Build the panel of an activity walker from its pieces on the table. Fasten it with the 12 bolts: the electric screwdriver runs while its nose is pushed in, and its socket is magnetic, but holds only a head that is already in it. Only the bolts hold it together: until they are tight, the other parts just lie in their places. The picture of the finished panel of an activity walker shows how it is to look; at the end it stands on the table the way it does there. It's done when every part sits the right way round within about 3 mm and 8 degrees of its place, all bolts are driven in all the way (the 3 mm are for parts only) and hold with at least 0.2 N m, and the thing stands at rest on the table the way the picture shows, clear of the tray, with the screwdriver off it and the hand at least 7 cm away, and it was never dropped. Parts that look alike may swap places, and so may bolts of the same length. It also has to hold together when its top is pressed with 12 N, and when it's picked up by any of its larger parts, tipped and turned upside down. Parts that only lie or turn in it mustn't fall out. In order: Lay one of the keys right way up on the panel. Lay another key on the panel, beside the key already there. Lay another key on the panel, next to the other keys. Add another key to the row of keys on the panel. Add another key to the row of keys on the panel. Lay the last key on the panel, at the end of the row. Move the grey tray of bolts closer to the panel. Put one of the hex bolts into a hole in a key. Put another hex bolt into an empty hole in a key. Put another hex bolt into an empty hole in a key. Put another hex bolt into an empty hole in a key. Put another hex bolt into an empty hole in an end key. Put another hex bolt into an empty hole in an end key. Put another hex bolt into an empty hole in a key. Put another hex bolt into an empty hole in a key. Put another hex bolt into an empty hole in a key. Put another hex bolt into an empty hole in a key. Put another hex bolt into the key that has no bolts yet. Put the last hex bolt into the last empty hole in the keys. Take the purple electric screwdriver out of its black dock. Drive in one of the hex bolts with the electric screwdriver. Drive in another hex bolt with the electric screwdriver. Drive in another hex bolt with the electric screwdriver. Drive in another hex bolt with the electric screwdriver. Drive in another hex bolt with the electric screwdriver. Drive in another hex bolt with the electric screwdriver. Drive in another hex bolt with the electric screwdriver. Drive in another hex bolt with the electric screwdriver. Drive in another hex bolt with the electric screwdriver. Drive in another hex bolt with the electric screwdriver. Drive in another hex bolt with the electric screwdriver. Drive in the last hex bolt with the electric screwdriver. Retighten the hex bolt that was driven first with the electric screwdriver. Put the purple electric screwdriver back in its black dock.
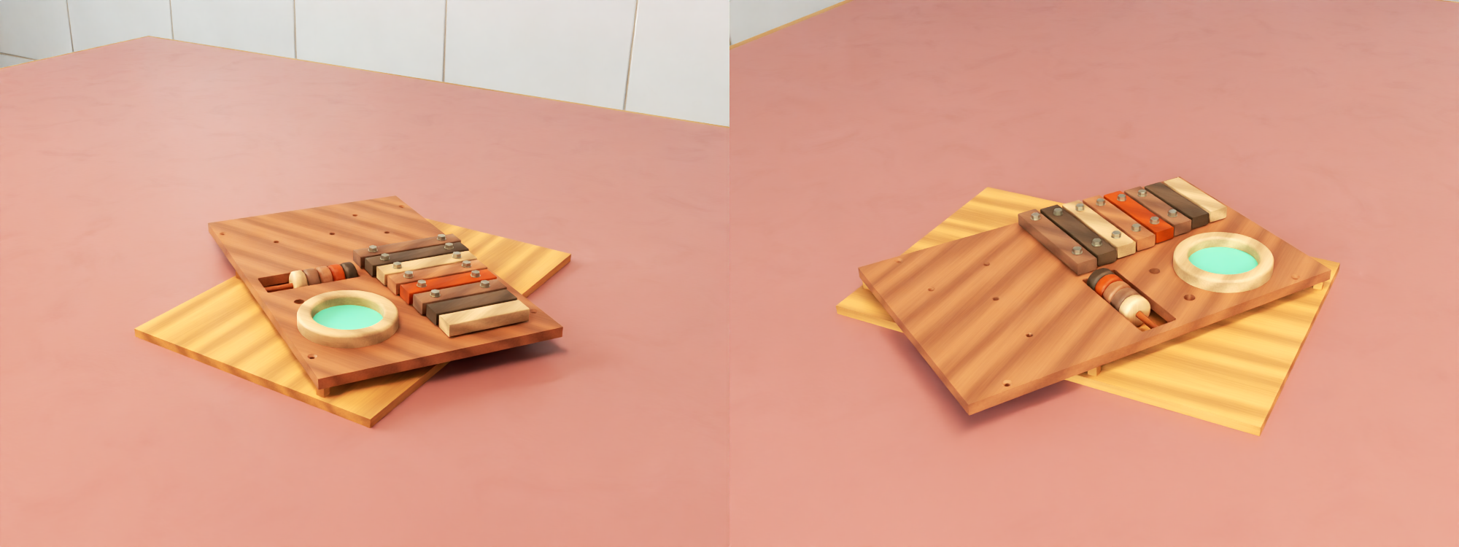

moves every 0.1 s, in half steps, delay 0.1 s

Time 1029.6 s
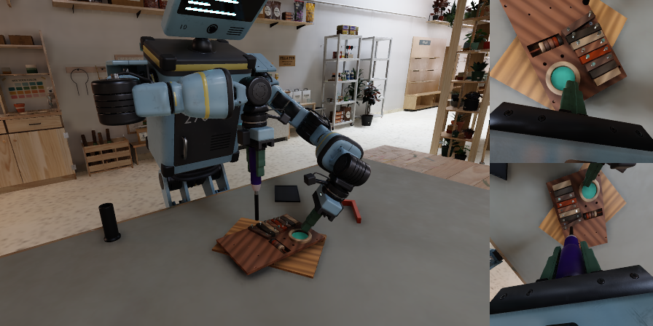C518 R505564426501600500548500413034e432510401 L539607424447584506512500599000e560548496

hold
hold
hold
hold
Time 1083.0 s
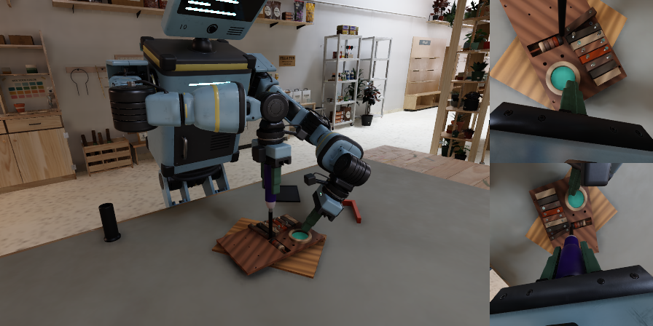C518 R514573417500600500549500413034e439514404 L539607423447585506512500599000e560548496

hold
hold
hold
hold
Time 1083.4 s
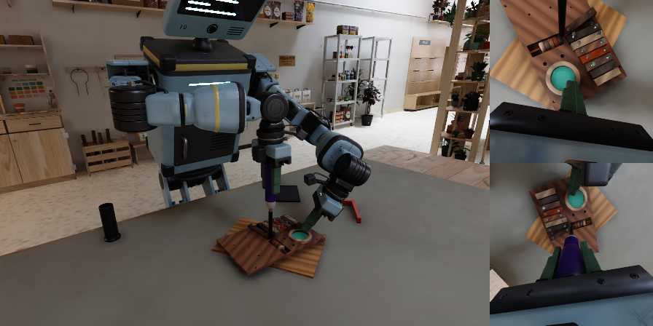C518 R514573417500600500549500413034e439514404 L539607423447585506512500599000e560548495

hold
hold
hold
hold
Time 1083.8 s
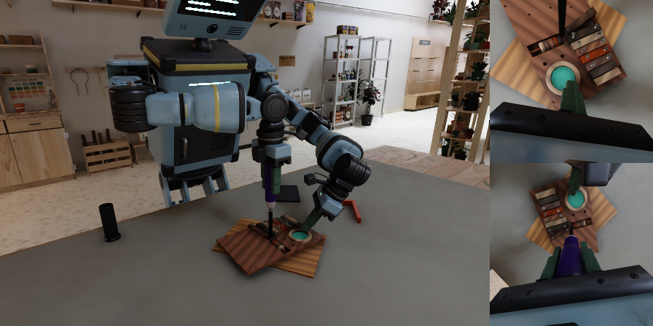C518 R514573417500600500549500413034e439514404 L539607423447585506512500599000e560548495

hold
hold
hold
hold
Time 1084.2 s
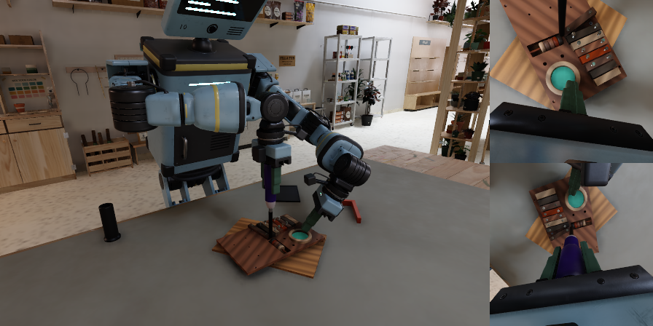C518 R514573417500600500549500413034e439514404 L539607423447585506512500599000e560548495

hold
hold
hold
hold
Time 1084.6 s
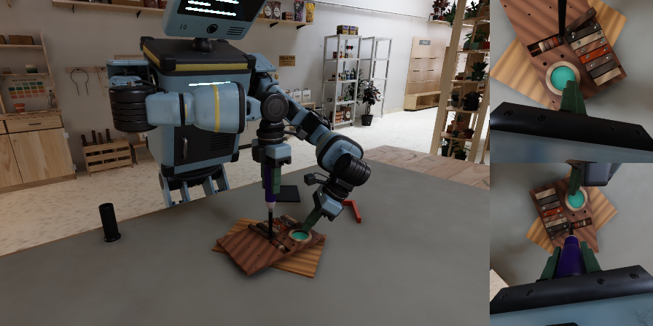C518 R514573417500600500549500413034e439514404 L539607423447585506512500599000e560548495

hold
hold
hold
hold
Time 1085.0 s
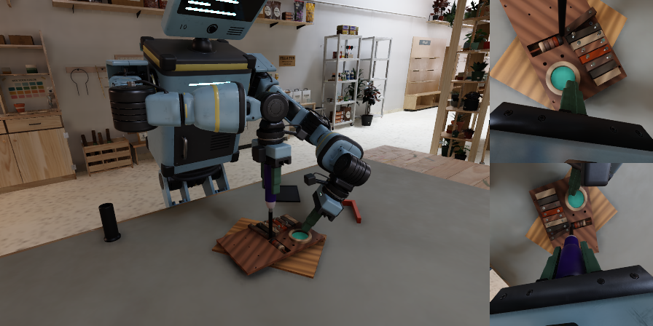C518 R514573417500600500549500413034e439514404 L539607423447585506512500599000e560548495

hold
hold
hold
hold
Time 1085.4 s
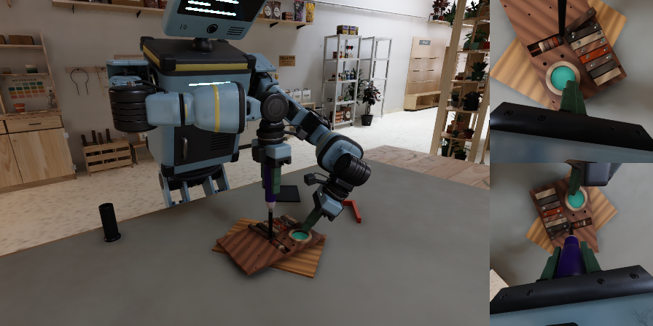C518 R514573417500600500549500413034e439514404 L539607423447585506512500599000e560548495

hold
hold
hold
hold
hold
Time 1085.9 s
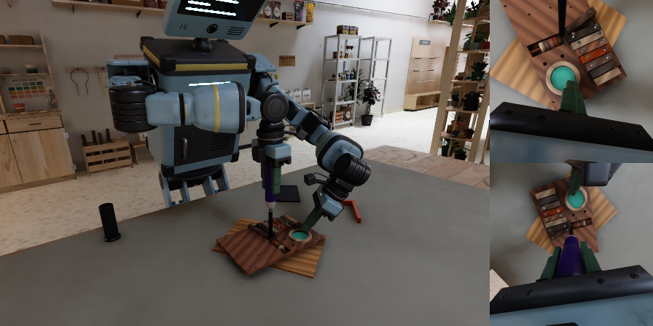C518 R514573417500600500549500413034e439514404 L539607423447585506512500599000e560548495

hold
hold
hold
hold
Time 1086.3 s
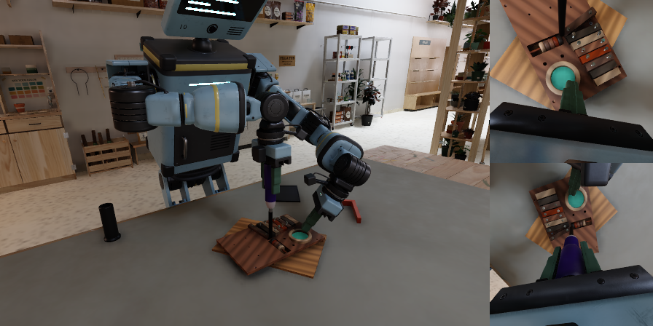C518 R514573417500600500549500413034e439514404 L539607423447585506512500599000e560548495

hold
hold
hold
hold
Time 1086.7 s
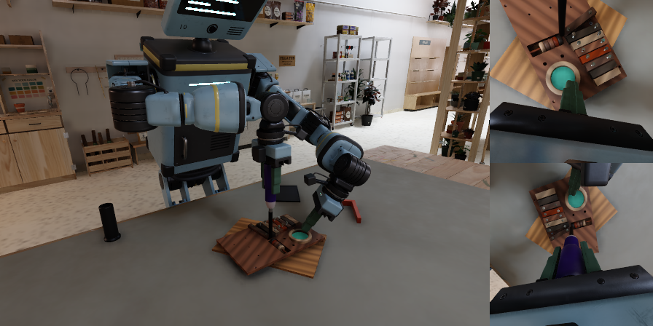C518 R514573417500600500549500413034e439514404 L539607423447585506512500599000e560548495

hold
hold
hold
hold
